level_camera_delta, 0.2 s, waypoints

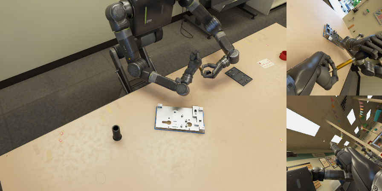R 259 810 1001, -21 -38 90, 84 -54 -3, 0, tips 67 94 79, 21 47 84, 5 41 80, -12 38 77, -29 48 78. L 345 973 1005, -97 17 18, 11 -36 93, 0, tips 18 -38 106, 20 -52 108, 6 -44 69, -10 -41 62, -21 -40 56. Base. Camera 1057, 0 77 64, 100 0 0

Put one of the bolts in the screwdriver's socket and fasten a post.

R500499501500500500500t497501501i500499495m501500494r500500496l500500499 L501498499500502496500t500497499i500503498m500500500r500500500l500500500 B500500500
